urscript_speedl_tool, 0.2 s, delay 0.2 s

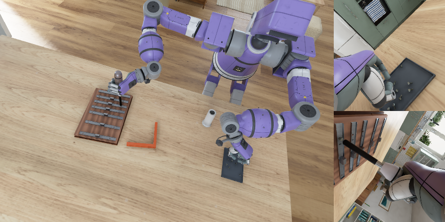R -177 739 654, -97 13 18, -17 9 -98, 0, tips 36 63 103, 20 36 70, 6 35 69, -9 32 64. L 428 869 384, 6 100 -2, -85 6 52, 1, tips 17 -35 106, 18 -59 108, 7 -43 74, -10 -40 66. Base. Camera 902, 11 81 58, 99 -13 0

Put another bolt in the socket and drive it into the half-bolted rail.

speedl(in_tool([0.000, 0.000, 0.000, 0.00, 0.00, 0.00]), a=5) # right
rq_move(255) # right
set_thumb([0.000, 0.000, 0.000]) # right
set_index([0.000, 0.000, 0.000]) # right
set_middle([0.000, 0.000, 0.000]) # right
set_ring([0.000, 0.000, 0.000]) # right
speedl(in_tool([0.006, 0.004, 0.010, 0.02, -0.02, -0.13]), a=5) # left
rq_move(253) # left
set_thumb([0.000, 0.000, 0.000]) # left
set_index([0.000, 0.000, 0.000]) # left
set_middle([0.000, 0.000, 0.000]) # left
set_ring([0.000, 0.000, 0.000]) # left
set_base([0.000, 0.000, 0.00])
